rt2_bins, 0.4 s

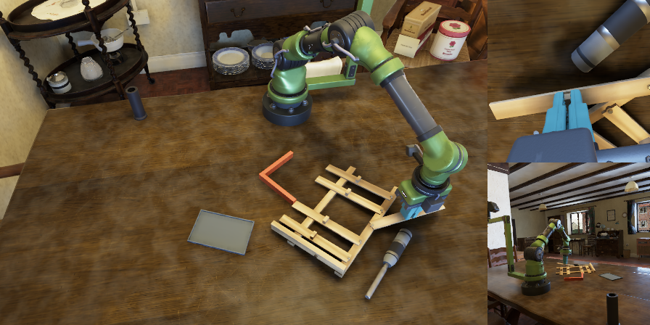R 489 191 811, -8 6 -100, 12 -99 -7, 7. Camera 884 -242 1508, -66 6 -74, 14 99 -4

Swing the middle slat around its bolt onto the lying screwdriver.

0 131 128 131 130 125 116 255
